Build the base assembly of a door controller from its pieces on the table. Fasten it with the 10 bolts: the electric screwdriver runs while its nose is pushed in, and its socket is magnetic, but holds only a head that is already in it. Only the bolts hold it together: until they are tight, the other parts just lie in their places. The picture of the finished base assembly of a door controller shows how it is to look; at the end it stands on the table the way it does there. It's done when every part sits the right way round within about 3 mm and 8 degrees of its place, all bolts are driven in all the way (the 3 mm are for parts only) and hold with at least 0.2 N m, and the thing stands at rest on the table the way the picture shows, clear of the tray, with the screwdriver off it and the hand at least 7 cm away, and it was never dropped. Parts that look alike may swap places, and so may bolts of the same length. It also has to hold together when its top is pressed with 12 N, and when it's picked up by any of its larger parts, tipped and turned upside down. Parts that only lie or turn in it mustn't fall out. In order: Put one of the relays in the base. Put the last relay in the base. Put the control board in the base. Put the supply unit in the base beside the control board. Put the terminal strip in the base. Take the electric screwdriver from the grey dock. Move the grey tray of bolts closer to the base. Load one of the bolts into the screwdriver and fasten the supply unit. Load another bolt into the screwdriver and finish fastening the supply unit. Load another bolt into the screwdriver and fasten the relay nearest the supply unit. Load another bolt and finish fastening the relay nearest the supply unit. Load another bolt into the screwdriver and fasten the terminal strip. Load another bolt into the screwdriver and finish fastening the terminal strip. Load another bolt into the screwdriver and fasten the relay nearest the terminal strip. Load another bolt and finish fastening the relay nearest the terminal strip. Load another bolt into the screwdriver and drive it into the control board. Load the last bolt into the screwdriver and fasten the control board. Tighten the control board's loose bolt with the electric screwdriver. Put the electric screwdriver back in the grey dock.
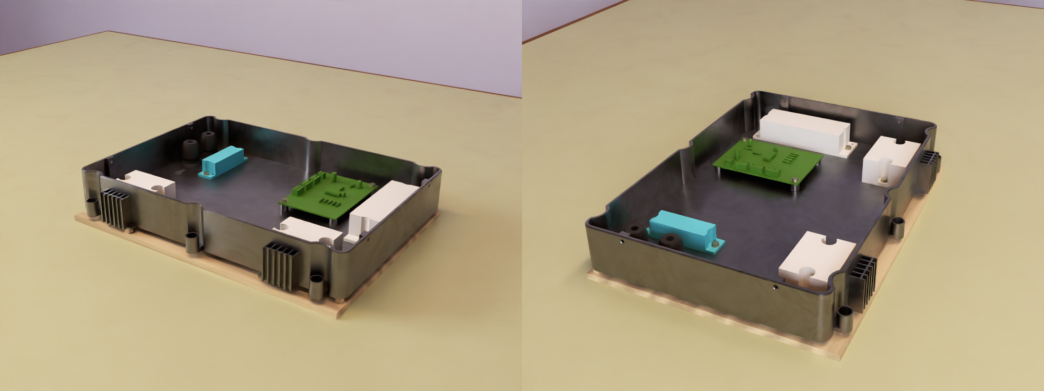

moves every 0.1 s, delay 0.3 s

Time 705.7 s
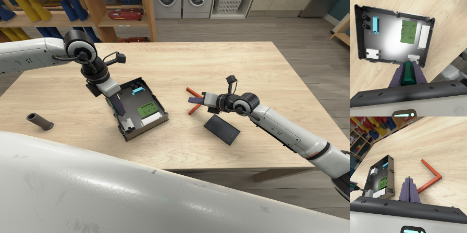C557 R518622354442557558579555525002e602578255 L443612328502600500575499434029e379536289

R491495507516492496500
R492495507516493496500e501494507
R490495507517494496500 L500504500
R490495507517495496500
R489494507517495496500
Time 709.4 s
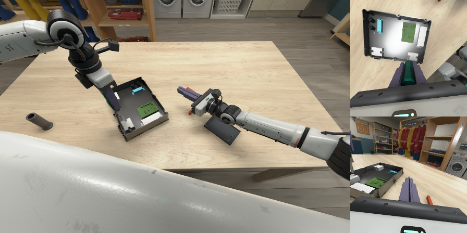C557 R505614363429519568570500572002e598569266 L442599327502600500575499434029e377533287

hold
hold
hold
hold
hold
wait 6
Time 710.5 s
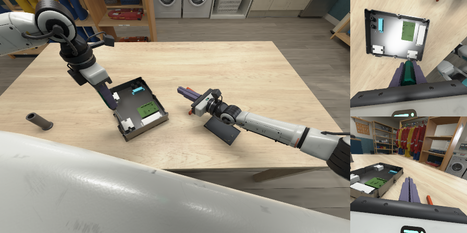C557 R505614363429519568570500572002e598569266 L441597326501600500575499434029e377533286

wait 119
L503498501
L508496504
L517493509
L527491514
L535488519
L541486523
L544485525
L545485524
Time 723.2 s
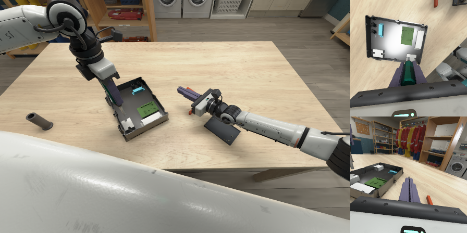C557 R505614363430519568570500572002e598570266 L450594330501600499575499434029e386532296

L544485524e542490526
Re500498501 L542485525
L542486525
L543486525
L543485526
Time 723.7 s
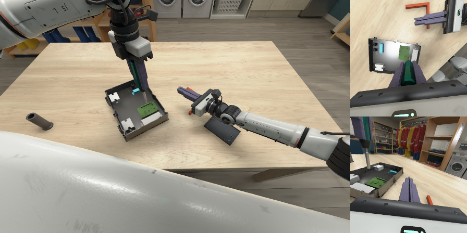C557 R505615363429519568570500572002e598570267 L474588344501600499575498434029e409530313

L541486526
L536490523
L529495517
L519499511
L510501506
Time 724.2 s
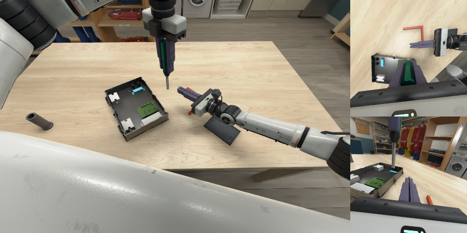C557 R505614363430519568570500572002e598569266 L497580357501600498575498434029e436525319

L504502503
hold
hold
hold
hold
